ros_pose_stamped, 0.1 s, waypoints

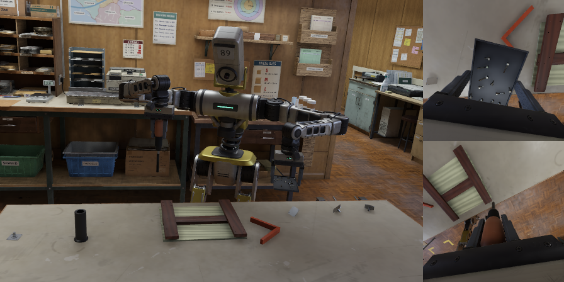R 455 -196 1085, -1 -1 -100, 14 -99 1, 35. L 379 318 938, 0 0 -100, 12 -99 0, 96. Base. Camera 1903 337 1515, -94 -21 -28, -23 97 6
right_pose: {position: {x: 0.4555, y: -0.1956, z: 1.0853}, orientation: {x: 0.997, y: 0.072, z: -0.004, w: 0.004}}
right_gripper: {position: 0.0346}
left_pose: {position: {x: 0.3785, y: 0.3179, z: 0.9380}, orientation: {x: 0.998, y: 0.059, z: 0.000, w: 0.001}}
left_gripper: {position: 0.0957}
base: {forward: 0.0000, left: 0.0000, turn_left: 0.000}

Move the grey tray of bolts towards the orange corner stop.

right_pose: {position: {x: 0.4530, y: -0.2001, z: 1.0862}, orientation: {x: 0.998, y: 0.069, z: -0.001, w: 0.004}}
right_gripper: {position: 0.0246}
left_pose: {position: {x: 0.3810, y: 0.3143, z: 0.9420}, orientation: {x: 0.998, y: 0.060, z: 0.000, w: 0.001}}
left_gripper: {position: 0.0857}
base: {forward: 0.0008, left: 0.0009, turn_left: 0.113}
